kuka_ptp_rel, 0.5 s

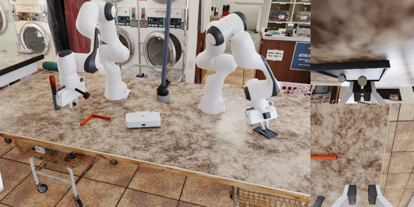R joints 1 12 3 124 -1 44 -84, 620 -321 201, 0 0 -100, 100 -2 0, 17. L joints 5 32 -54 156 144 41 42, 244 686 26, 43 38 -82, -66 75 0, 4. Camera 1659 476 808, -85 -28 -44, -31 95 0

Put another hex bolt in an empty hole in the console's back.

L: PTP_REL {A1 10.28, A2 -8.82, A3 -5.97, A4 -1.26, A5 -6.64, A6 -12.48, A7 -5.44}
L: GRIP(0.0)
